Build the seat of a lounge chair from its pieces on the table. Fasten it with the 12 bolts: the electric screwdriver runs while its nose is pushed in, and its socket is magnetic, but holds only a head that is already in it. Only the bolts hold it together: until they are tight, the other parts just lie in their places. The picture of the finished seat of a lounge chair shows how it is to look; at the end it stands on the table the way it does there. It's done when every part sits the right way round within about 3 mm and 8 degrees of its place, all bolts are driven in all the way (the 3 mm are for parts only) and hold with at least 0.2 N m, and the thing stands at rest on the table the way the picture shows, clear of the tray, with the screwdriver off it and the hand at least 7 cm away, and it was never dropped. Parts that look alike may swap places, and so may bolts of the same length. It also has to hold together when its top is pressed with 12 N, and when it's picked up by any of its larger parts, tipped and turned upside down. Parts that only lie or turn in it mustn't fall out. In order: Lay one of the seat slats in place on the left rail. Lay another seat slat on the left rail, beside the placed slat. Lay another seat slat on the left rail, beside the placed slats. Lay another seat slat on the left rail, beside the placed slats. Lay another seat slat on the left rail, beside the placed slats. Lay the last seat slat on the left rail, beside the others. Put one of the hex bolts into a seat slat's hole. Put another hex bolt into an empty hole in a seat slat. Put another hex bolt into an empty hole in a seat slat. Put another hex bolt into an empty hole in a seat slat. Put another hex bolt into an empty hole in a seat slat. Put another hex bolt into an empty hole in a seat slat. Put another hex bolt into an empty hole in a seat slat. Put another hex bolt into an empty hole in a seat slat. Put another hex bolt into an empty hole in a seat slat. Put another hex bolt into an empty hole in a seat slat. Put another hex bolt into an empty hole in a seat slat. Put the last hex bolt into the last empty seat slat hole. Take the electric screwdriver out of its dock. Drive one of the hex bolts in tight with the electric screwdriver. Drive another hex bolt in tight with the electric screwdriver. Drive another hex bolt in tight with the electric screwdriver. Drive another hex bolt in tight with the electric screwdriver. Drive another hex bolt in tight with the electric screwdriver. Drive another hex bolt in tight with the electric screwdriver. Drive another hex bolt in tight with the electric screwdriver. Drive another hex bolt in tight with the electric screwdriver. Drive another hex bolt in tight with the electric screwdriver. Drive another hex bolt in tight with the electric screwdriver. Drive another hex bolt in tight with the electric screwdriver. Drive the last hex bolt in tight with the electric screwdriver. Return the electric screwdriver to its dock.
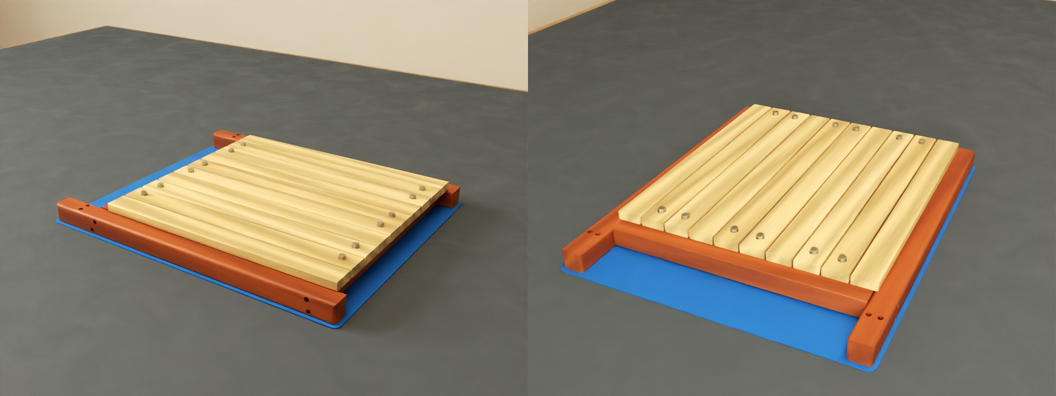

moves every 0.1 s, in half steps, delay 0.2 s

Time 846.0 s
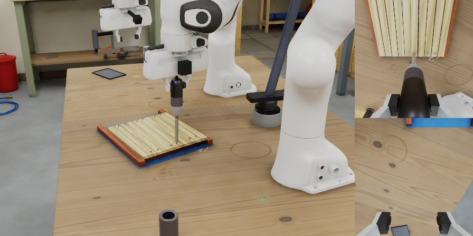C523 R455592657508599488416500445060e559491673 L501602545498600499584502554036e596490510

L503502499
hold
L503500499
hold
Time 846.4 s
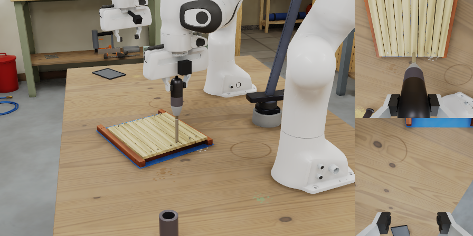C523 R455592657508599488416500445060e559491673 L501602545498600500584502554036e596490510

hold
L499500502
hold
L500498500
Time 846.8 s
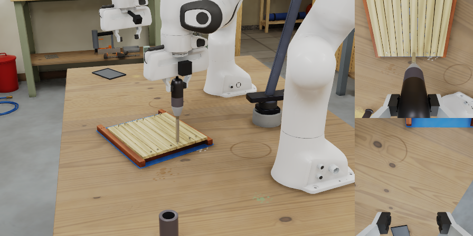C523 R455592657508599488416500445060e559491673 L501603545499600500584501554036e596490509

hold
hold
Le495500492
L500500500
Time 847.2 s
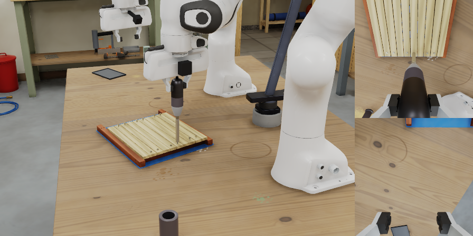C523 R455592657508599488416500445060e559491673 L501603545499600500584501554036e596490509

L500504500
L500504500
hold
hold
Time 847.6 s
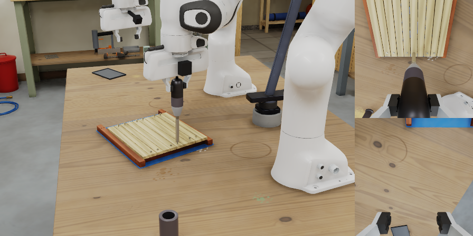C523 R455592657508599488416500445060e559491673 L501603545499600500584501554036e596490509

hold
hold
L501506498
hold
L500506500
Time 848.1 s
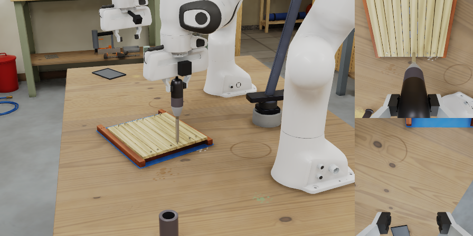C523 R455592657508599488416500445060e559491673 L501603545499600500584501554036e595490509

L500506500
hold
L501506498
hold
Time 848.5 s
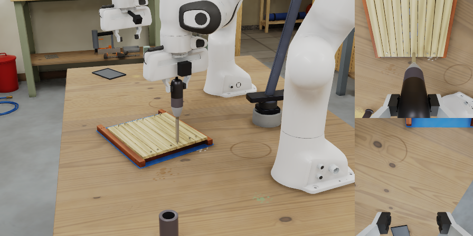C523 R455592657508599488416500445060e559491673 L501603545499600500584501554036e595490509

L503508499
hold
hold
L500506500
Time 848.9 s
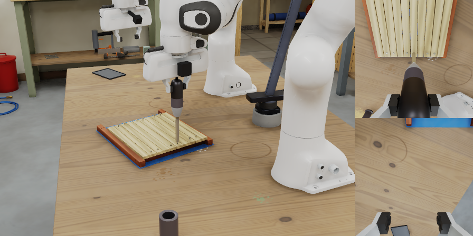C523 R455592657508599488416500445060e559491673 L501603545499600500584501554036e595490509

hold
hold
L501508498
hold
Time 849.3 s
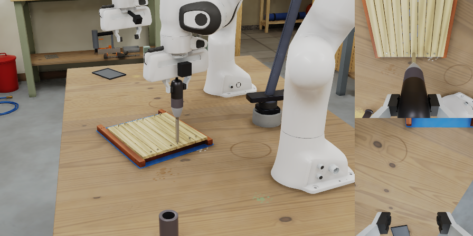C523 R455592657508599488416500445060e559491673 L501603545499600500584501554036e595490509

hold
hold
hold
hold
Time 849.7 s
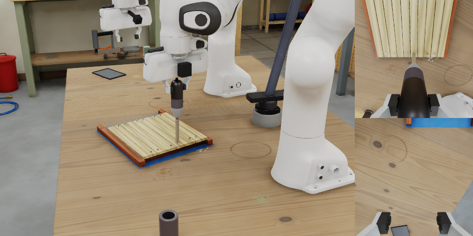C523 R455592657508599488416500445060e559491673 L501604545499600500584501554036e594490509

hold
hold
hold
hold
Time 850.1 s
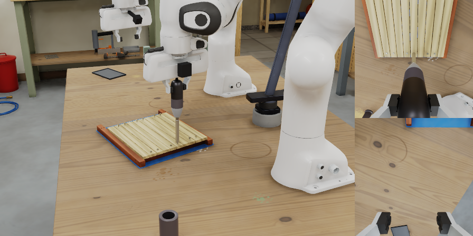C523 R455592657508599488416500445060e559491673 L501604545499600500584501554036e594490509

hold
hold
hold
hold
